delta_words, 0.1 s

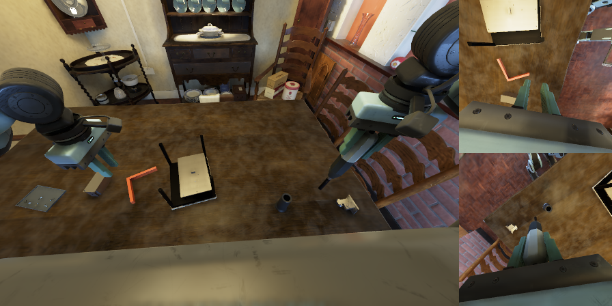R 282 259 225, 1 100 0, -96 1 30, 33. L -323 341 234, 0 100 0, -1 0 -100, 22. Base. Camera 631, 0 77 64, 100 0 0

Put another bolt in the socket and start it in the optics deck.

R up 2 near 1 close 11 L near 1 B504535500
